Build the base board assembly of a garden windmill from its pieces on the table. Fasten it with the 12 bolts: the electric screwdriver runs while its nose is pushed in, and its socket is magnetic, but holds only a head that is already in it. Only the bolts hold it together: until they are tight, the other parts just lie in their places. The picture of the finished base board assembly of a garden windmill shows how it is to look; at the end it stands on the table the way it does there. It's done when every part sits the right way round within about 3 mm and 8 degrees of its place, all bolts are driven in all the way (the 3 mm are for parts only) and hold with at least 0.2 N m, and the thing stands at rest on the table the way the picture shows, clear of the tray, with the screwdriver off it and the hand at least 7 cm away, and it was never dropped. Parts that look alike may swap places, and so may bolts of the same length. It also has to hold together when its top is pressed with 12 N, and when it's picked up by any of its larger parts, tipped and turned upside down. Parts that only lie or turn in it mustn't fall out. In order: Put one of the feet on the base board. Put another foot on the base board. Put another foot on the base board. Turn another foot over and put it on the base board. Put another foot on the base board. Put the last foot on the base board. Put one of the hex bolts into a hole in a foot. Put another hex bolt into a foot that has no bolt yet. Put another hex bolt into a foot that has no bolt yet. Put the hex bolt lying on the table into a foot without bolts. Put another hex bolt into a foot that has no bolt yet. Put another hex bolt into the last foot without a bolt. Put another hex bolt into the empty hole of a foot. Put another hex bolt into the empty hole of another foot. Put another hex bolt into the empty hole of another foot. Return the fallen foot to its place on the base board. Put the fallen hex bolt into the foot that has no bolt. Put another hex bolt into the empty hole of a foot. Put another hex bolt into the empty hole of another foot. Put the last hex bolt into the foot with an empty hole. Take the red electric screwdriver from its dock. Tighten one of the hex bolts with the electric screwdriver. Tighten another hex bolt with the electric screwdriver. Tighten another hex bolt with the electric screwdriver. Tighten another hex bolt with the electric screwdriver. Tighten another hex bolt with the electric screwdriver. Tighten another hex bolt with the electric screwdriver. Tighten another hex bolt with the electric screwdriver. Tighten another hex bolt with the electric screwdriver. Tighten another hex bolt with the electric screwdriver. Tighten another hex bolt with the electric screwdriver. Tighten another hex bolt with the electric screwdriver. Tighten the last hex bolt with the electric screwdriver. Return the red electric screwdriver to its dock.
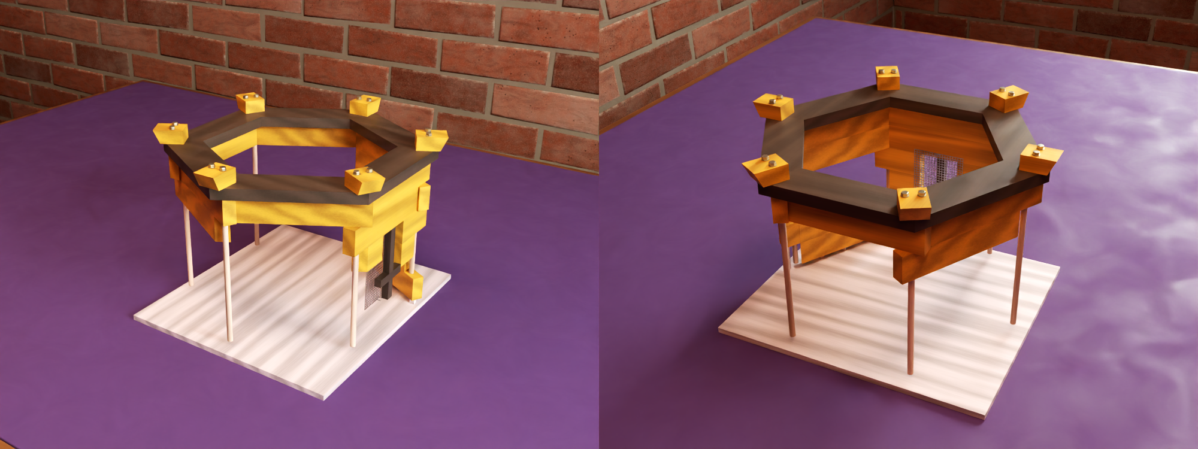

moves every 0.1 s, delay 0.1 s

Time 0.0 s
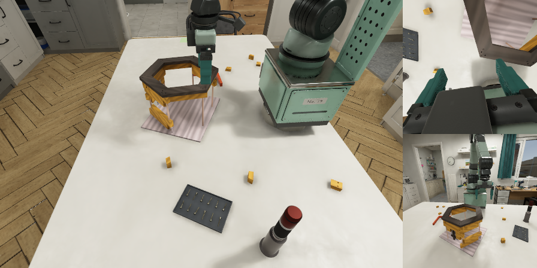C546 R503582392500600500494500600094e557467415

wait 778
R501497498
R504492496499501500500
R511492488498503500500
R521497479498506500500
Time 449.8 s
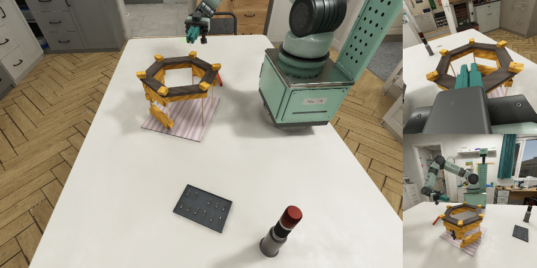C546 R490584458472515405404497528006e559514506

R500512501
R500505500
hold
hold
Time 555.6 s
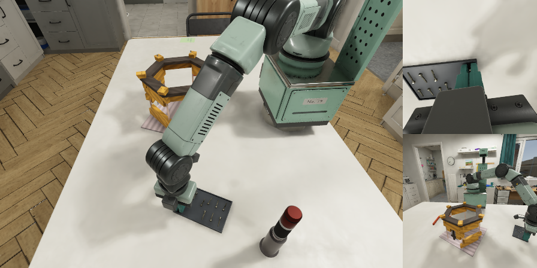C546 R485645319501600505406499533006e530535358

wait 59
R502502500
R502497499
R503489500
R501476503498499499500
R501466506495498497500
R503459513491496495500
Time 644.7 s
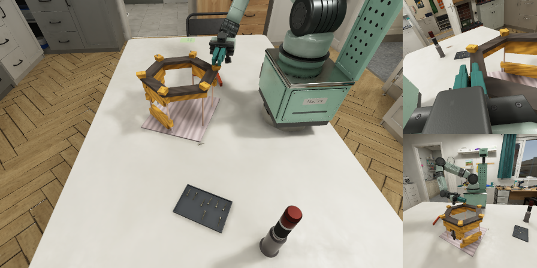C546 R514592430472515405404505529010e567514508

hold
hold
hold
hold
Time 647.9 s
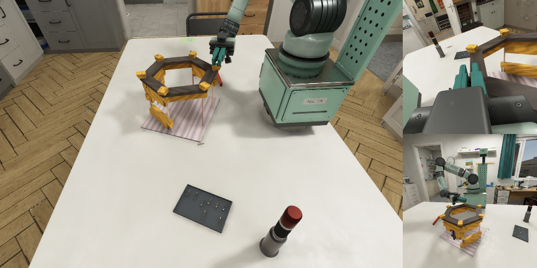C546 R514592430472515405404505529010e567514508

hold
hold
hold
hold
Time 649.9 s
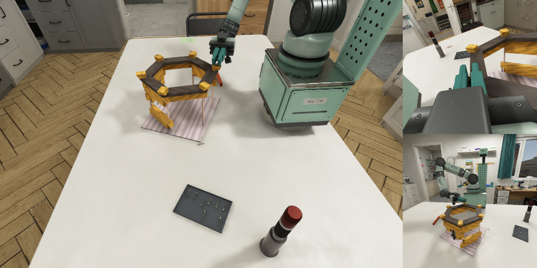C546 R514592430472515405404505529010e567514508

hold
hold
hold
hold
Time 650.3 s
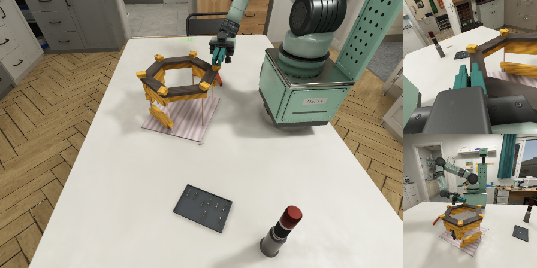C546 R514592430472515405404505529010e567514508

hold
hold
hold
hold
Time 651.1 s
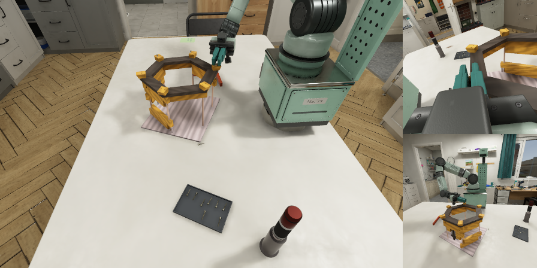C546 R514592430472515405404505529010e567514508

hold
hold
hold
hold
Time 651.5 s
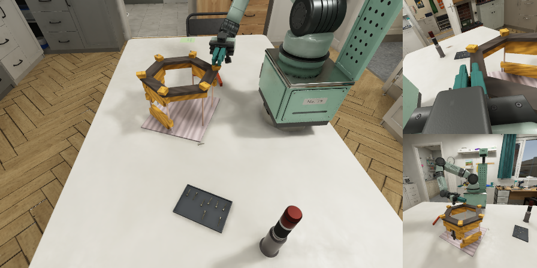C546 R514592430472515405404505529010e567514508

hold
hold
hold
hold
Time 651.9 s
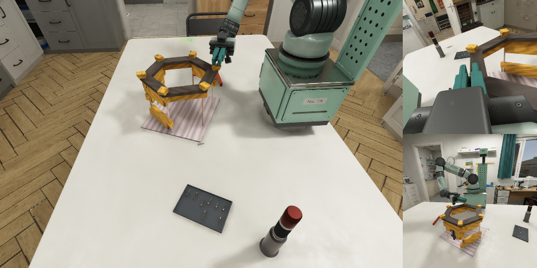C546 R514592430472515405404505529010e567514508

hold
hold
hold
hold
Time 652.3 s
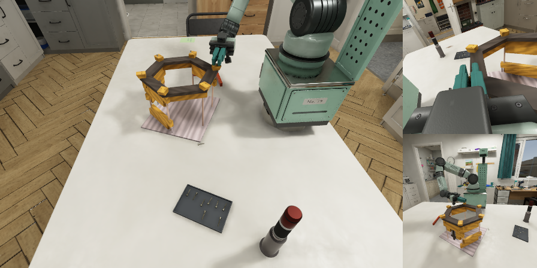C546 R514592430472515405404505529010e567514508

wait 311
R501497503
R502493508
R503487510501500499500
R503480510504500498500
R502477507508499497500
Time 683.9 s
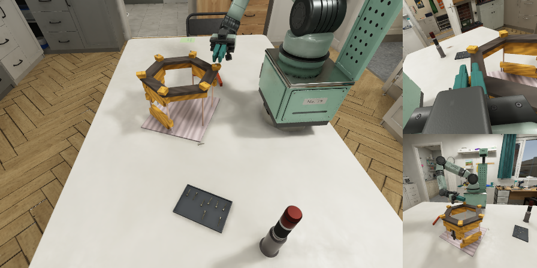C546 R515589433472515405404506529010e569510507

R500479502513499495500
R499481498516498494500
R499482496516498494500
R498482495517499494510
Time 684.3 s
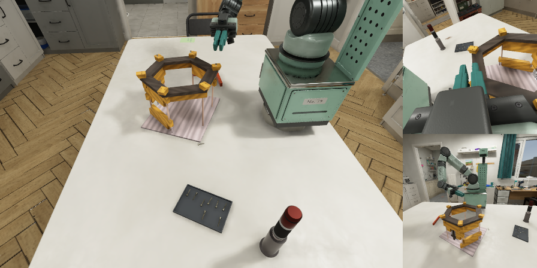C546 R515579435476534409404507528010e571490492

R496484495517499494500
R496485493517499493500
R496485493516499493500
R495485492516499494500
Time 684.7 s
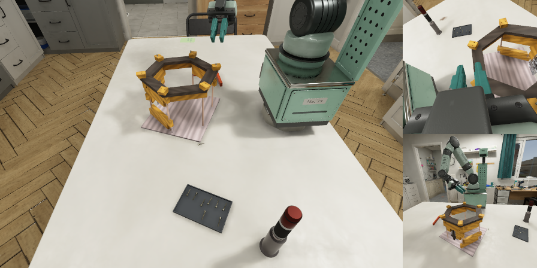C546 R514572432482559421405510529020e572472469

R494485491516499494500
R493486491516499493500
R493486490516499493500
R492485489517500493500
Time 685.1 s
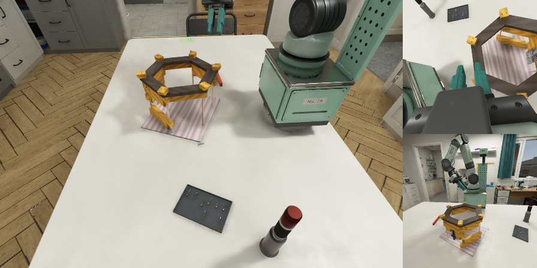C546 R511565429490578438406512530020e574464448

R491486488516500493500
R490487486516500493500
R489488485517501494500
R489489484517501494500
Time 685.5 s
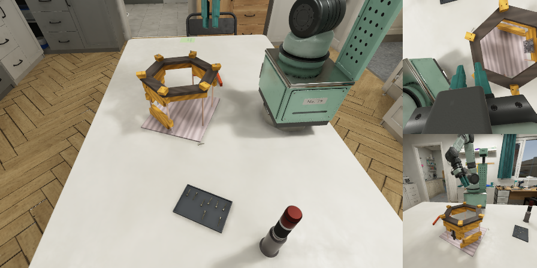C546 R507559423500591459407515533020e575462436

R489489483516501493500
R489490483516502493500
R489491482516503493500
R490493481516503494500
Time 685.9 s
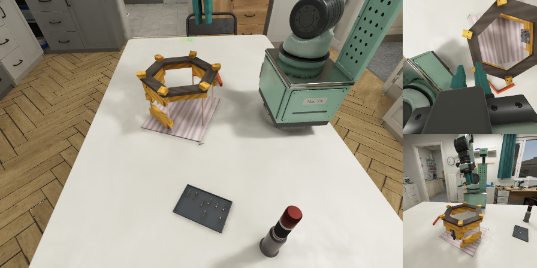C546 R502554416509598484409515539020e570462436

R491495479517503494500
R494497479516504493500
R496500479516504493500
R497504478516505493500
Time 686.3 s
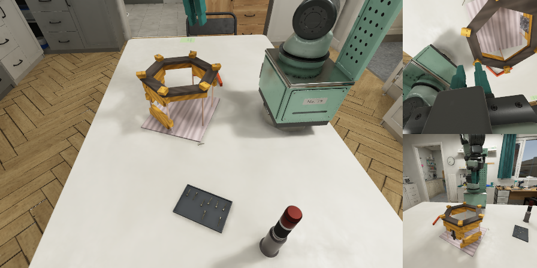C546 R498552407519598507413514547020e556467436

R498507477516506493500
R500512478515506493500
R502518477516506493500
R503525479515507493500
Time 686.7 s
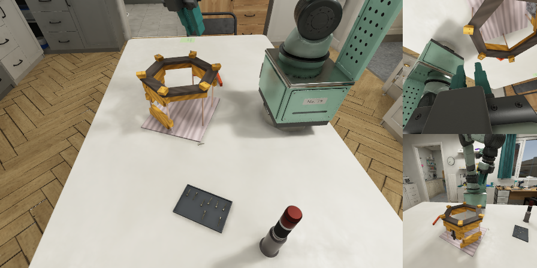C546 R498555397532591528418511557020e539475429

R503534479514508493500
R502540482513508493500e463537476
R502542485511508493500
R501546486509507494500
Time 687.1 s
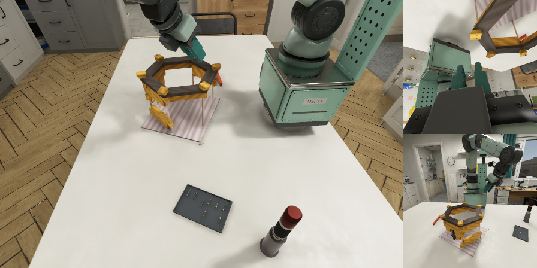C546 R499569388545579542426506567020e522489418

R500550488508506494500
R500550490507506495500
R501548491506505496500
R501549493505505496500
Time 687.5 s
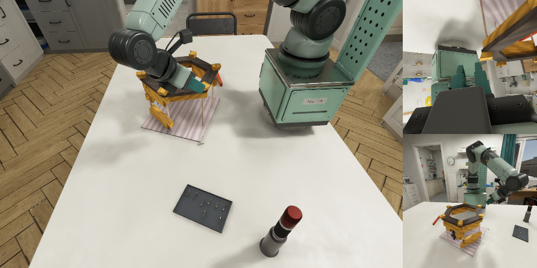C546 R499590383557568547434503575020e510507408

R501550495504504496500e484545488
R500549497504503497500
R500550498504503498500
R499548499503503498500
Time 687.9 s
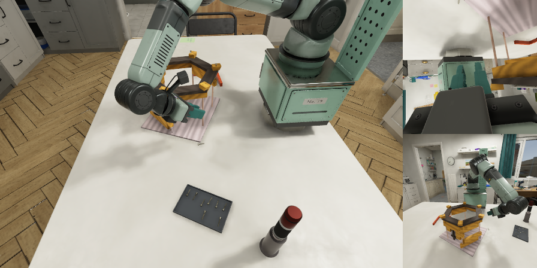C546 R499612380564560548439501579020e504527402

R500545499
R500540500
R500532500
R500525499
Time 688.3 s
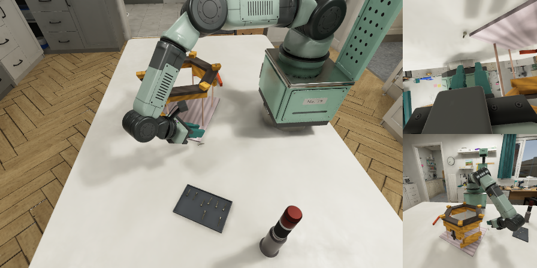C546 R499631380566557548441500581020e502544397

R500517500
R500511500
hold
hold
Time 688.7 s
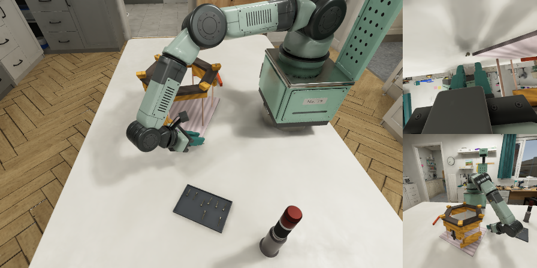C546 R499640380566558548441500581020e502552396

hold
hold
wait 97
R500500500500500500492
R501503501
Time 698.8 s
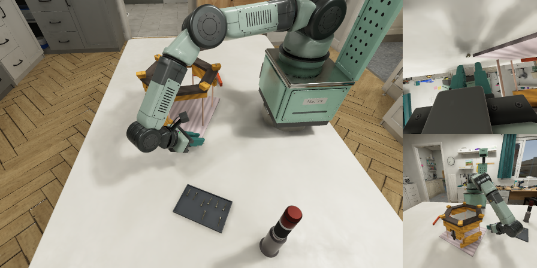C546 R499640380566558548441500581020e502551396

R501506502500499500500
R502508502
R501508501e499508502
R501505500
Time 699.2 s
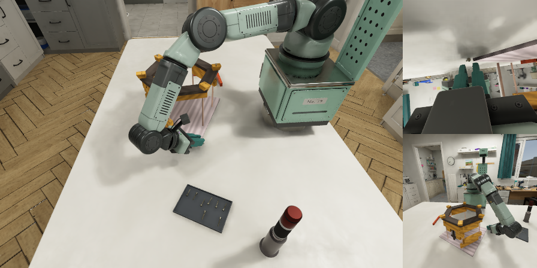C546 R500642380566558548441500580012e502553395

R501502498
R501500496
R501500496
R501500497
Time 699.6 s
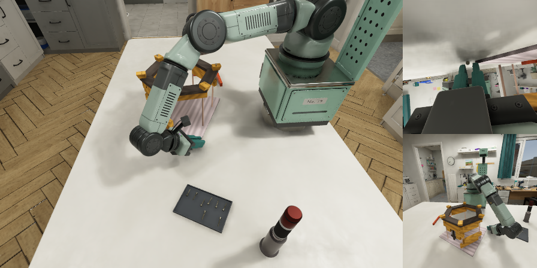C546 R500643379566558548441500580012e502554396

R501501499
R501503500
R500504500
hold
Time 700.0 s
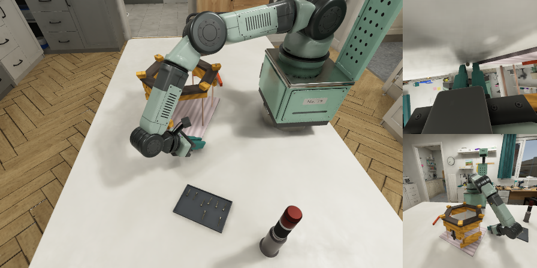C546 R500644379566558548441500580012e502555395

R500501500
R500501500500500500488
hold
hold
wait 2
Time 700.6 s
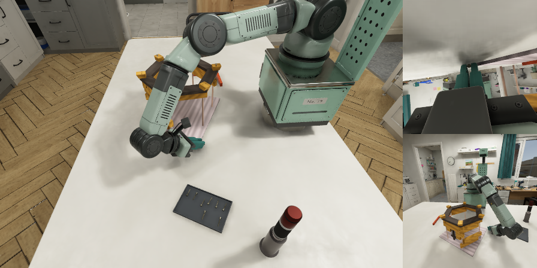C546 R500644379566558548441500580006e502556395

hold
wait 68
R501496500
R501489500
R500477500
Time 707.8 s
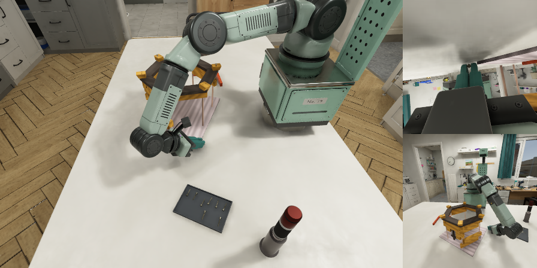C546 R500643379566558549441500580006e502555395

R500466500499499500500
R500457501497498502500
R499452503495497505500
R499449504493496507500e506440520
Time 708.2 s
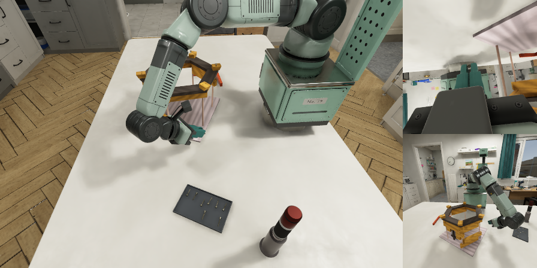C546 R500625379562563548438501579006e503534399

R501449505491494508500
R503451507491493508500
R504451508490493509500
R505454509489492509500
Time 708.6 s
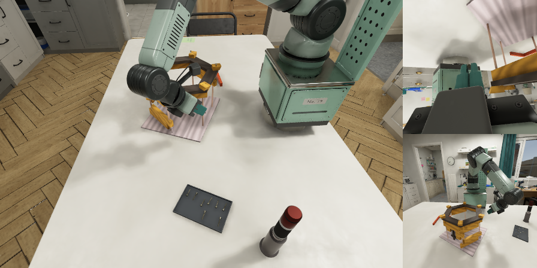C546 R501605382550575544431503573006e507514407

R506456510488491509500e530448529
R506459511488490509500
R507463512489490509500
R508465512488490509500
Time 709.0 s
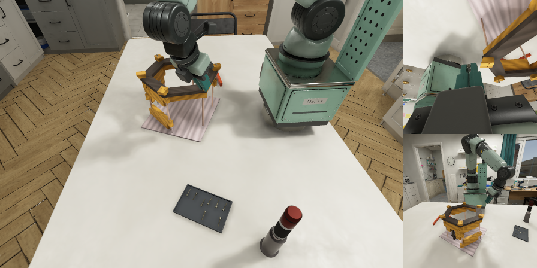C546 R504586387531588535421504561006e521490419

R509468513487489508500
R509473513488489507500
R507476512488489507500
R504480511487489507500
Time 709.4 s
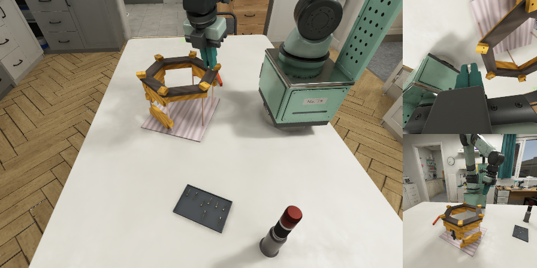C546 R508573392515597522412503547006e542473429

R502484511487488506500
R499489511487489505500
R496492510486489504500
R494496509485489504500e521495509
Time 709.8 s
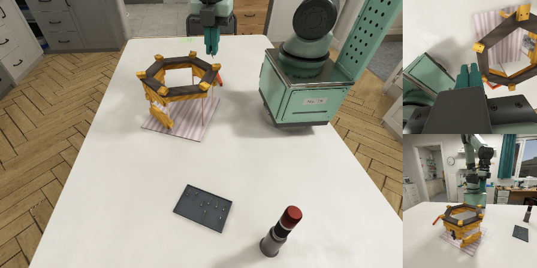C546 R508567397503600503405502530006e561464433

R493500507485489504500
R494504507485489503500
R495507507485489502500
R496513507484490502500
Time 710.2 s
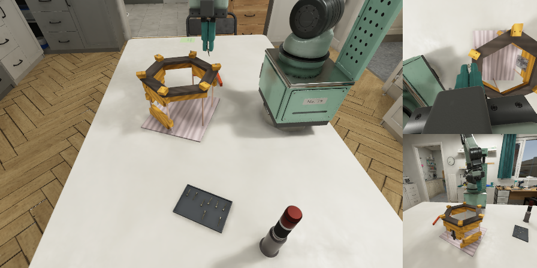C546 R505568401499598478401502512006e567464441

R496519507484490501500
R498525506485491501500
R500530505485492501500
R501531503489494500500
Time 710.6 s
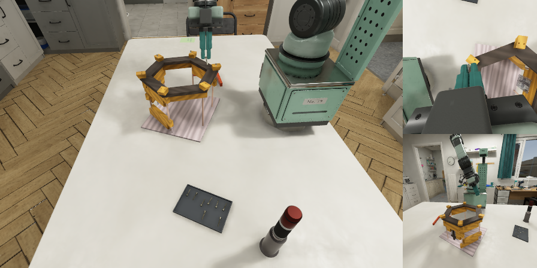C546 R504576403501591458400501499006e559470457

R500530502494497500500
R500524502498499500500
R500518502
R500510501
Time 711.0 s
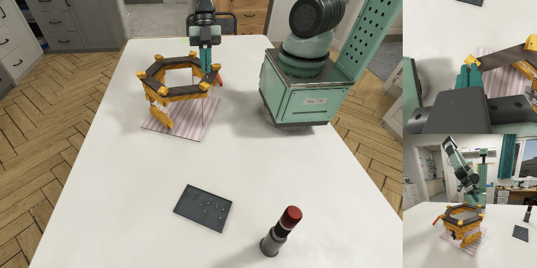C546 R504588404503587451400501494006e549481470

R500504501500500500500
hold
hold
hold
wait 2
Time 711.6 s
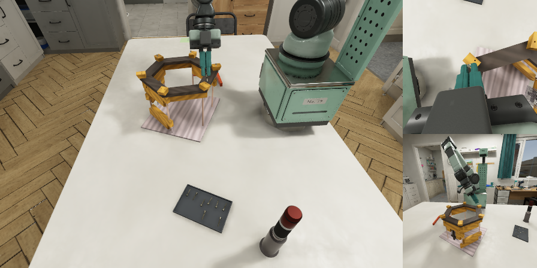C546 R504590404503587451400501494006e547482470

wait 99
R500500499500500502500
R499500499501500507500
R499501500502500511500
R499501500502500511500
R499501500502500510500
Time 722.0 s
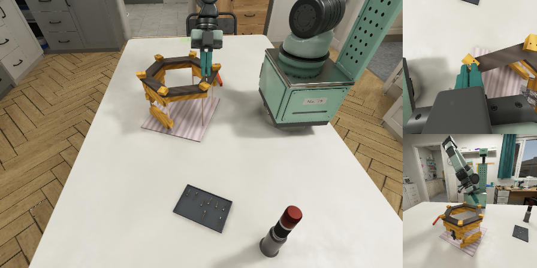C546 R504590404495588452401492494006e549480469

R499501500501500506500
hold
hold
hold
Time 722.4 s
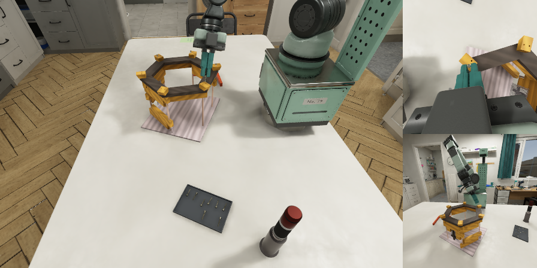C546 R503591404487588454402482494006e551478468

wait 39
R500501500
R500502500
R500502500
R500502500
R501502500
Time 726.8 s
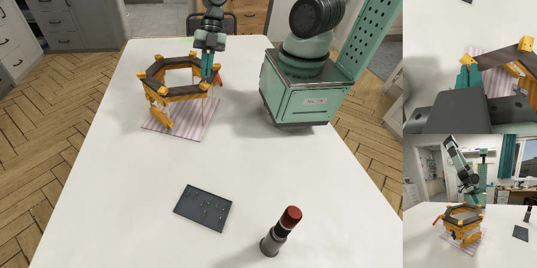C546 R503591404487588454402482494006e551479468

R501502500
hold
R499501500
R499501501
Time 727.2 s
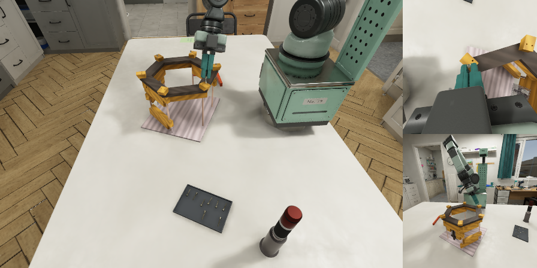C546 R504592404487588454402482494006e550479468

R500501501
R500501500
R500501500
R500502500
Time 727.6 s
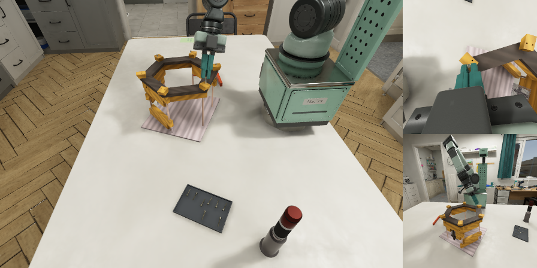C546 R504592404487588454402482494006e550479468

R500502500
R500503500
R500503500
R501504500
